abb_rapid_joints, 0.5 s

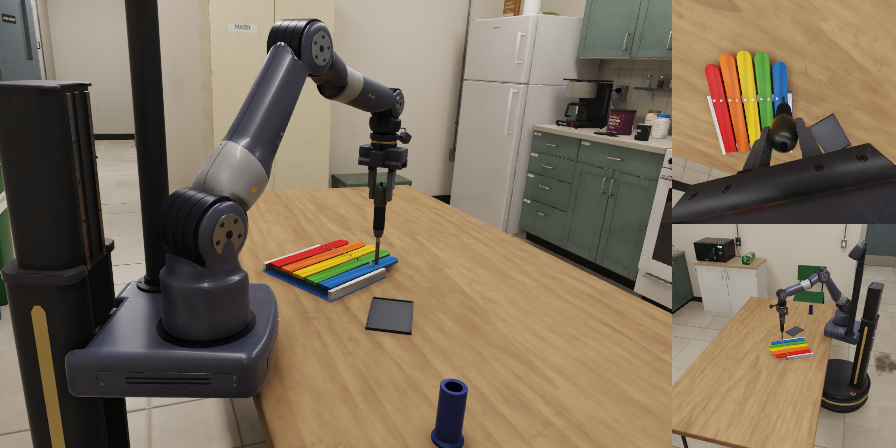R joints -52 44 59 0 77 -8, 405 436 218, 0 -1 -100, 87 -50 1, 34. Torso joints 471. Base. Camera 234 -770 522, 5 95 -30, 100 -4 4
MoveAbsJ [-51.9,44.4,58.7,-0.4,76.8,-8.3], vmax, fine, tool0;
g_MoveTo 34.1;
Set_torso [471.4];
Set_base [0.0,0.0,0.0];

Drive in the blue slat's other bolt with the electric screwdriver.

MoveAbsJ [-53.7,44.9,57.3,-0.3,77.6,-6.5], vmax, fine, tool0;
g_MoveTo 0.1;
Set_base [0.1,0.0,0.0];
